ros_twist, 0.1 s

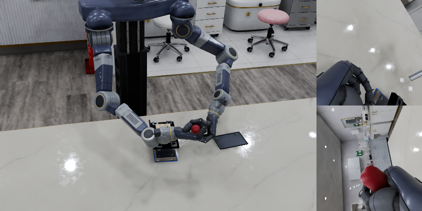R 640 61 303, -14 78 62, 81 44 -38, 0, tips 35 63 103, 19 36 71, 6 36 68, -9 32 63, -22 31 60. L 504 102 90, 2 -97 -25, -75 -18 64, 0, tips 18 -40 106, 19 -52 107, 6 -45 63, -10 -43 56, -22 -42 51. Base. Camera 1620 -558 1149, -76 32 -57, 38 93 2

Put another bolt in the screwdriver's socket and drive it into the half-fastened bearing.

right_twist: {linear: {x: 0.074, y: 0.009, z: 0.001}, angular: {x: -0.03, y: 0.19, z: -0.11}}
right_gripper: {position: 0.000}
right_thumb: {thumb_x: 0.000, thumb_y: 0.000, thumb_z: 0.000}
right_index: {index_x: 0.000, index_y: 0.000, index_z: 0.000}
right_middle: {middle_x: 0.000, middle_y: 0.000, middle_z: 0.000}
right_ring: {ring_x: 0.000, ring_y: 0.000, ring_z: 0.000}
right_little: {little_x: 0.000, little_y: 0.000, little_z: 0.000}
left_twist: {linear: {x: 0.000, y: 0.000, z: 0.000}, angular: {x: 0.00, y: 0.00, z: 0.00}}
left_gripper: {position: 0.000}
left_thumb: {thumb_x: 0.000, thumb_y: 0.000, thumb_z: 0.000}
left_index: {index_x: 0.004, index_y: 0.012, index_z: -0.009}
left_middle: {middle_x: 0.000, middle_y: 0.000, middle_z: 0.000}
left_ring: {ring_x: 0.000, ring_y: 0.000, ring_z: 0.000}
left_little: {little_x: 0.000, little_y: 0.000, little_z: 0.000}
cmd_vel: {linear: {x: 0.000, y: 0.000}, angular: {z: 0.00}}
